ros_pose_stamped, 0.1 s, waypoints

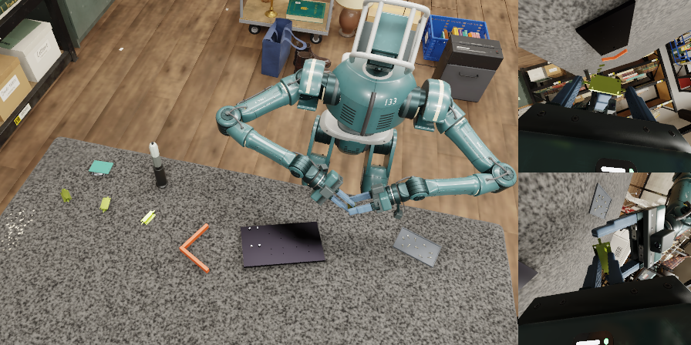R 420 -7 179, 25 87 -43, -43 49 75, 13. L 417 3 178, 24 -87 -42, 87 0 50, 79. Base. Camera 1271 -156 1359, -61 -11 -79, -22 97 3
right_pose: {position: {x: 0.4199, y: -0.0072, z: 0.1785}, orientation: {x: -0.129, y: 0.835, z: 0.486, w: 0.222}}
right_gripper: {position: 0.0133}
left_pose: {position: {x: 0.4171, y: 0.0030, z: 0.1785}, orientation: {x: 0.681, y: 0.497, z: -0.188, w: 0.504}}
left_gripper: {position: 0.0791}
base: {forward: 0.0000, left: 0.0000, turn_left: 0.000}

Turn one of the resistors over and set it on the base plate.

right_pose: {position: {x: 0.4196, y: -0.0072, z: 0.1792}, orientation: {x: -0.128, y: 0.836, z: 0.486, w: 0.221}}
right_gripper: {position: 0.0002}
left_pose: {position: {x: 0.4177, y: 0.0033, z: 0.1775}, orientation: {x: 0.681, y: 0.496, z: -0.188, w: 0.504}}
left_gripper: {position: 0.0922}
base: {forward: -0.0006, left: 0.0002, turn_left: 0.000}
